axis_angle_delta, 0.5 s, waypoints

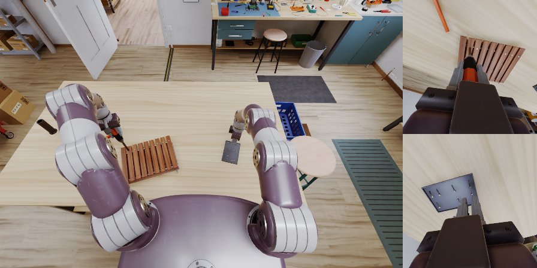R 562 -187 824, 0 0 -100, 95 -30 0, 12. L 484 446 985, -1 -1 -100, 33 -94 0, 31. Base. Camera 16 3 1709, 55 1 -83, 2 -100 0

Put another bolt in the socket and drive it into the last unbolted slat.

right position: 0.0 0.0 0.0
left position: 0.1 0.0 -0.3; gripper: 0.0
base: 0.0 0.0 0.0
